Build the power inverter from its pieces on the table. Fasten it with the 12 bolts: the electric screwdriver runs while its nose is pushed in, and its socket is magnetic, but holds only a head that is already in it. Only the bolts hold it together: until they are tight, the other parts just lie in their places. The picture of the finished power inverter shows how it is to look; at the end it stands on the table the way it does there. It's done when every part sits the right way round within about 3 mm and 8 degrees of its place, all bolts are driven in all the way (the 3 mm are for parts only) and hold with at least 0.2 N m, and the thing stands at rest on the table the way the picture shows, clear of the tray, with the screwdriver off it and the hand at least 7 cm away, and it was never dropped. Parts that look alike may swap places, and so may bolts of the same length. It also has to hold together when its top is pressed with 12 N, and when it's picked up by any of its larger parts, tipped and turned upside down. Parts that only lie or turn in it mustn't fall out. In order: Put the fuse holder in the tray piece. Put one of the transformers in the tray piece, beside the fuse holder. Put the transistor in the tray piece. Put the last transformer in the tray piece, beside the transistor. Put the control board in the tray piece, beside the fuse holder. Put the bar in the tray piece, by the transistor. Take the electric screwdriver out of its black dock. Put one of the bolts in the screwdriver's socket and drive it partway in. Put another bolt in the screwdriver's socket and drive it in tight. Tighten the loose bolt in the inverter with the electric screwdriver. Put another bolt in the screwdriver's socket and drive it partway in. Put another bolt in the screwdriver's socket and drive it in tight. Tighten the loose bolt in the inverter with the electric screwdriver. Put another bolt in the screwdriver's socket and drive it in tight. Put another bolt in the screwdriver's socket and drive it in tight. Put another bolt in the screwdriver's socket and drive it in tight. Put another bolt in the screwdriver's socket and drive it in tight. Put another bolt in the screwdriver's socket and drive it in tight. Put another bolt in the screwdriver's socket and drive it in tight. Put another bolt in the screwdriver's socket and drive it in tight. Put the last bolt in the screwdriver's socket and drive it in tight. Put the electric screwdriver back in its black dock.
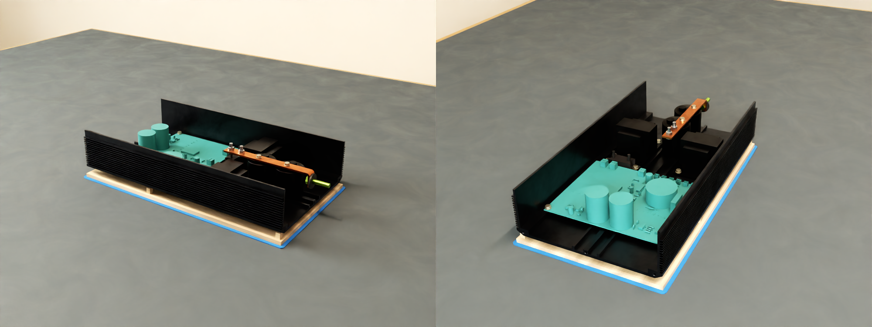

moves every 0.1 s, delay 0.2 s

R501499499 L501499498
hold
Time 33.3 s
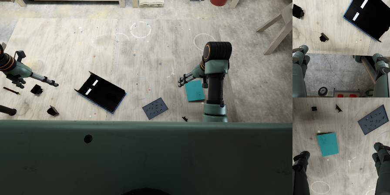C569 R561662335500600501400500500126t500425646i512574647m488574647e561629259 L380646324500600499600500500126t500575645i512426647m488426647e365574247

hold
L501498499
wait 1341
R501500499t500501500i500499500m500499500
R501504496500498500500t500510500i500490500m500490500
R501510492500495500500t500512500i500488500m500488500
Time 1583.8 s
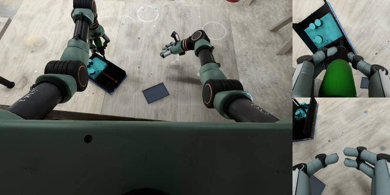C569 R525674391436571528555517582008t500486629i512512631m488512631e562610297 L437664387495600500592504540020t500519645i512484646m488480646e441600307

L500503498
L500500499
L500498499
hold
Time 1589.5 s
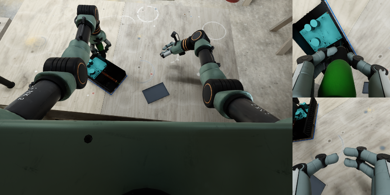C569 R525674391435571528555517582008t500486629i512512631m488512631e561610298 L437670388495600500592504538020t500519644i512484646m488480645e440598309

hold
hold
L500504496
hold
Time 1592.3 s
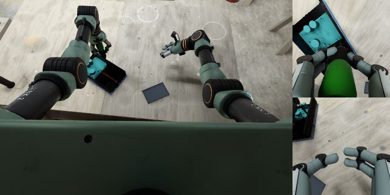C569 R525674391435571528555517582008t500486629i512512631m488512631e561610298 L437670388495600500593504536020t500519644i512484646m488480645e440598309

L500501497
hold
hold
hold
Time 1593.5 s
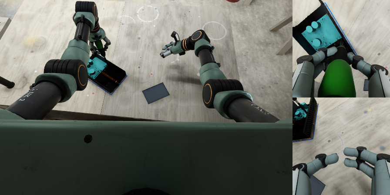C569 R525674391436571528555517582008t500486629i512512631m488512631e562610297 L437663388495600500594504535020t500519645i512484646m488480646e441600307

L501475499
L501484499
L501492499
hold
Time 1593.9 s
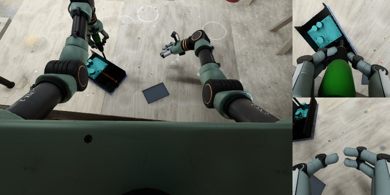C569 R525674391435571528555517582008t500486629i512512631m488512631e561610297 L437654388496600501594504535020t500519645i512484646m488480646e441600307

L500497498
hold
hold
hold
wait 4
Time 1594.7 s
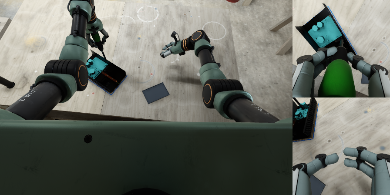C569 R525674391436571528555517582008t500486629i512512631m488512631e562610297 L437653388496600500594504535020t500519645i512484646m488480646e441600307

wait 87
Li500522490
hold
hold
hold
hold
hold
hold
hold
hold
hold
hold
hold
hold
hold
hold
hold
hold
hold
hold
hold
hold
hold
hold
hold
hold
hold
hold
hold
hold
hold
hold
hold
hold
hold
hold
hold
hold
hold
hold
hold
hold
hold
hold
hold
hold
hold
hold
hold
hold
hold
hold
hold
hold
hold
hold
hold
hold
hold
hold
hold
hold
hold
hold
hold
hold
hold
hold
hold
hold
hold
hold
hold
hold
hold
hold
hold
hold
hold
hold
hold
hold
hold
hold
L497497497
L491495496500498500500
L481493494500496500500
L470490491500494499500
L461489487499493499500
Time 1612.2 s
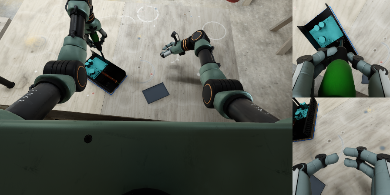C569 R525675391435571528555517582008t500486629i512512631m488512631e561610297 L433652387495600500593504538020t500519645i512484646m488480646e438600306

L456488486499492499500
L456487486499492500500
L455487486500492500500
L456487486500492500500
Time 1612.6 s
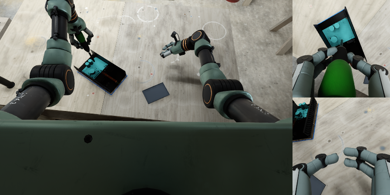C569 R525674391436571528555517582008t500486629i512512631m488512631e562610297 L415648382497600499588504548020t500519645i512484646m488480646e426602303

L455486486500492500500
L454486486500493500500
L454487486500493500500
L455487487500493500500
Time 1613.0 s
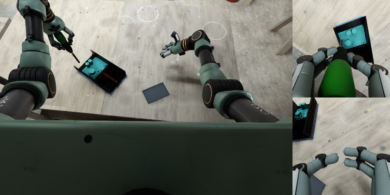C569 R525674391436571528555517582008t500486629i512512631m488512631e562610297 L396643376497600499582503558020t500519645i512484646m488480646e413600299

L462488489500494500500
L472490491500496501500
L483492494500497501500
L492495496
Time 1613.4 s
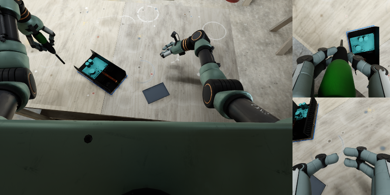C569 R525674391436571528555517582008t500486629i512512631m488512631e562610297 L379639372497600498576503565020t500519644i512484646m488480646e403596297

hold
hold
hold
hold
hold
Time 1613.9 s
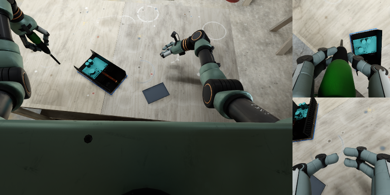C569 R525674391436571528555517582008t500486629i512512631m488512631e562610297 L376639371497600498575504566020t500519645i512484646m488480646e402595297

B500503500
L502497498501500500500 B498510500
B496520500
B495530500
L495499497 B494540500
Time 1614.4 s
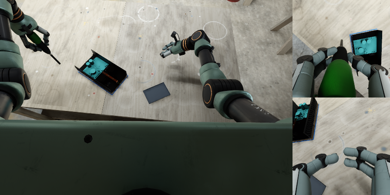C569 R524675391435571528555518582008t500486629i512512631m488512631e560610297 L376638371497600499575504566020t500519645i512484646m488480646e399596295

B492549500
B490555501
B490559501
B489564500
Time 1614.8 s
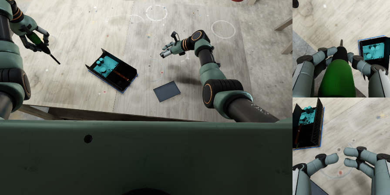C569 R525675391435571528555517582008t500486629i512512631m488512631e562610297 L376639371497600499575503566020t500519645i512484646m488480646e401596296

B489565500
B488567501
B489566501
B489564500
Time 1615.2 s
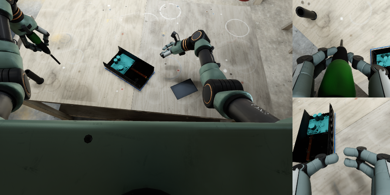C569 R525674391436571528555517582008t500486629i512512631m488512631e562610297 L376639371497600499575503566020t500519645i512484646m488480646e401596296

B490561500
B491555500
B492548501
B493540501
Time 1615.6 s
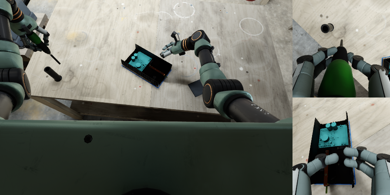C569 R525674391436571528555517582008t500486629i512512631m488512631e563610297 L377639371497600499575503566020t500519645i512484646m488480646e403596296

B495530500
B496521500
B498511500
hold
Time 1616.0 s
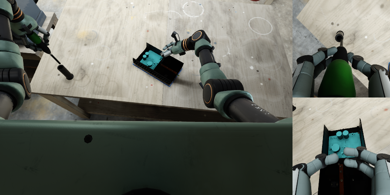C569 R526674391436571528555517582008t500486629i512512631m488512631e564610297 L377639371498600499575503566020t500519645i512484646m488480646e403596296

hold
hold
hold
hold
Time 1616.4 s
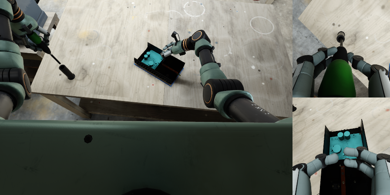C569 R525675391435571528555517582008t500486629i512512631m488512631e561610297 L377639371497600499575503566020t500519645i512484646m488480646e401596296

hold
hold
hold
hold
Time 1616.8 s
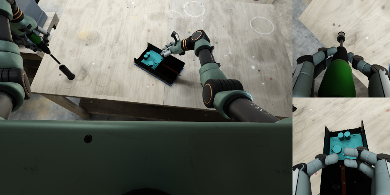C569 R525674391436571528555517582008t500486629i512512631m488512631e562610297 L376639371497600499575503566020t500519645i512484646m488480646e402596296

hold
hold
hold
hold
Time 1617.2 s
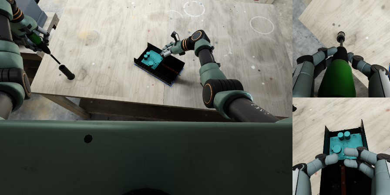C569 R525674391436571528555517582008t500486629i512512631m488512631e562610297 L376639371497600499575503566020t500519645i512484646m488480646e401596296

hold
hold
hold
hold
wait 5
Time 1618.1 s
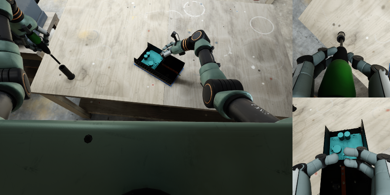C569 R525674391436571528555517582008t500486629i512512631m488512631e562610297 L376639371497600499575503566020t500519645i512484646m488480646e401596296

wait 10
L501500498
L500503497
L500509497500499501500
L500515497
L501520497499498500500
L501523497
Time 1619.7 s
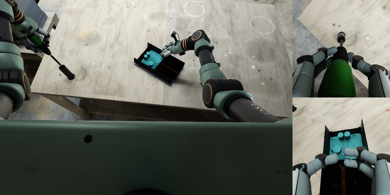C569 R525674391436571528555517582008t500486629i512512631m488512631e562610297 L376643371497600499575503566020t500519645i512484646m488480646e402597295

L501524498500498501500
L501525498
L502524498501498500500
L502524498501498500500
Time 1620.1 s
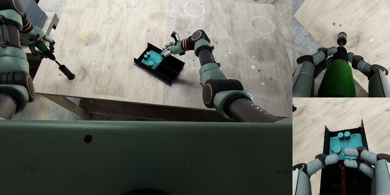C569 R525674391436571528555517582008t500486629i512512631m488512631e562610297 L376654370496600497573504568020t500519645i512484646m488480646e404599295

L502523499500498500500
L502520499
L502512499
L501506498501499500500
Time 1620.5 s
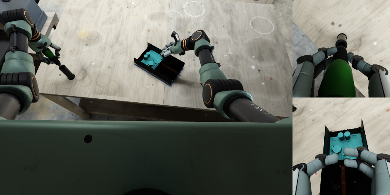C569 R525674391436571528555517582008t500486629i512512631m488512631e562610297 L376666370497600497571504570020t500519645i512484646m488480646e406599297

hold
hold
hold
hold
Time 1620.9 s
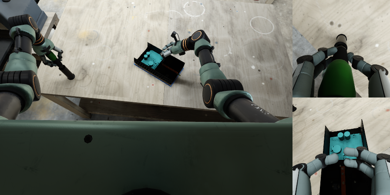C569 R525674391436571528555517582008t500486629i512512631m488512631e562610297 L376669370497600498571504571020t500519645i512484646m488480646e406599297

hold
hold
L501498498
L500498498
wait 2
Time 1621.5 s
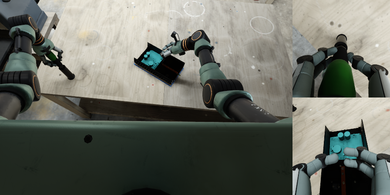C569 R525674391436571528555517582008t500486629i512512631m488512631e562610297 L376669370497600498570504571020t500519645i512484646m488480646e406599297

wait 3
L501498498
L502500498
L502502498
L502502498
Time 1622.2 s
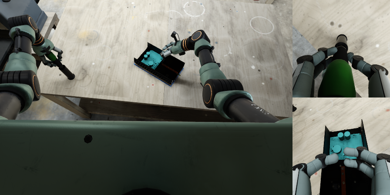C569 R525674391436571528555517582008t500486629i512512631m488512631e562610297 L376670370497600498570504571020t500519645i512484646m488480646e406599297

L501502498
L501502499
L501502499
L501502498500500501500
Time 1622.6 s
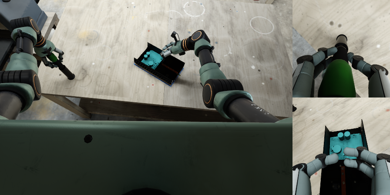C569 R525674391436571528555517582008t500486629i512512631m488512631e562610297 L376672370497600498571503571020t500519645i512484646m488480646e407598298

L501501498
L501497498500500500500
hold
hold
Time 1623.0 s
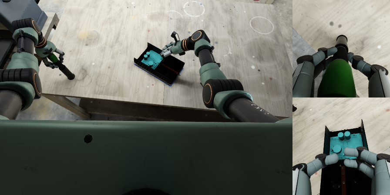C569 R525674391436571528555517582008t500486629i512512631m488512631e562610298 L376673370497600498571504571020t500519645i512484646m488480646e407598298

hold
hold
hold
Lt500471485i500521491m500527488
